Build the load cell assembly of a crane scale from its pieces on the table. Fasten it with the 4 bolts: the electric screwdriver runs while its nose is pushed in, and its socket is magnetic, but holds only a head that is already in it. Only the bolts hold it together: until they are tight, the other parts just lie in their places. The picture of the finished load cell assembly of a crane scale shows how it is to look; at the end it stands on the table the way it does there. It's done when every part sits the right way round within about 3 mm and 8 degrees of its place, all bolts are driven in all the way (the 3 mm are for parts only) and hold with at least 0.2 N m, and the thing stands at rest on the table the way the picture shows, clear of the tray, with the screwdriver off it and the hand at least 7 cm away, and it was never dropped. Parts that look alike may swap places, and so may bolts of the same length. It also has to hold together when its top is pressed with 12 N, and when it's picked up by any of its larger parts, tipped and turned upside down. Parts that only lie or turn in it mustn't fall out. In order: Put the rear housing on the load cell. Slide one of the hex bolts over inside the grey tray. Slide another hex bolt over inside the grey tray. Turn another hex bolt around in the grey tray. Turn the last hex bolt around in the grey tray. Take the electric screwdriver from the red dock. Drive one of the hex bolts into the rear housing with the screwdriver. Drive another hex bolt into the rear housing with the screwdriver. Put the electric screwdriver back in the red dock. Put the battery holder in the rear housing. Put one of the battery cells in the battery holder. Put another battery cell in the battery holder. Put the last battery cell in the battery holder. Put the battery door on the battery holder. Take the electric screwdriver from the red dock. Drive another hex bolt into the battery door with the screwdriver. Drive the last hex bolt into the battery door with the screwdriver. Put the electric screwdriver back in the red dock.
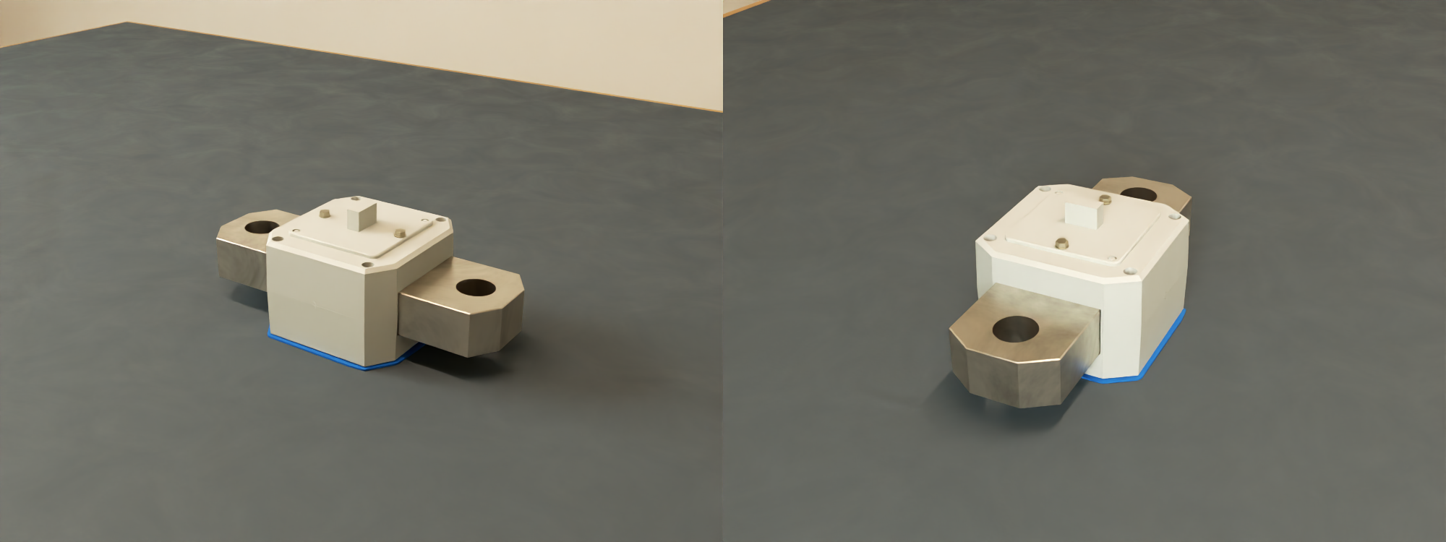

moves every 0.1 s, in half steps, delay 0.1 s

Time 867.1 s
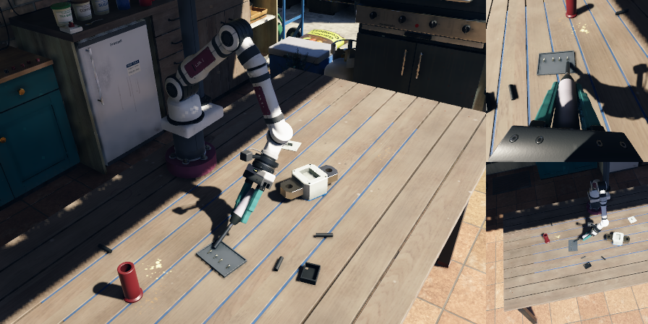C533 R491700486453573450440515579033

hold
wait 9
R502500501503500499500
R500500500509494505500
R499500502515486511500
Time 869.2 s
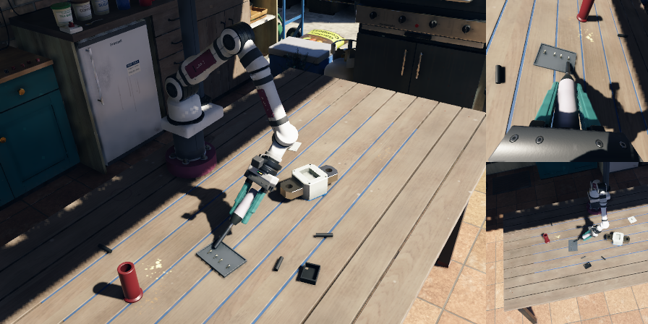C533 R491700487447573457426486566033

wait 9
R500500500503500499500
R499500502509494505500
R499500502516486514500
R499500502520484517500
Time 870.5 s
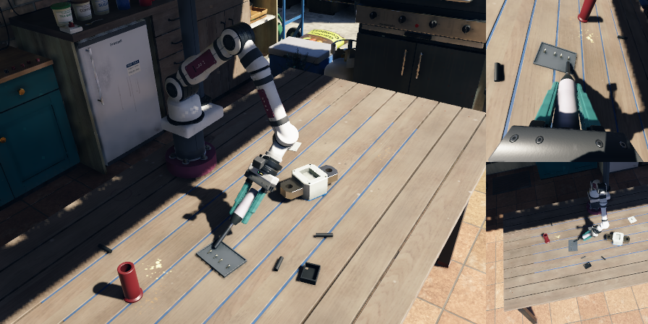C533 R491700487445573458424478561033

R497498501520484515500
R497498503520484515500
R497500503518484515500
R497500501512490508500
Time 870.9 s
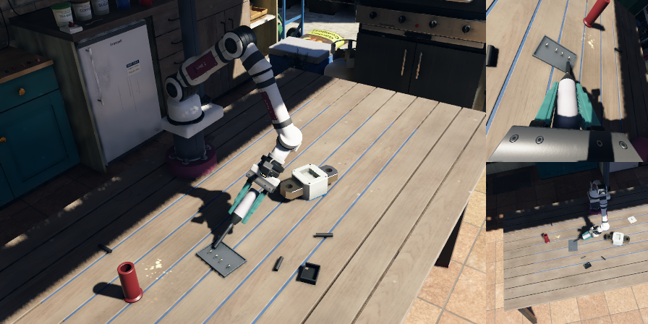C533 R490700487441571462421460547033

R500500500
hold
hold
hold
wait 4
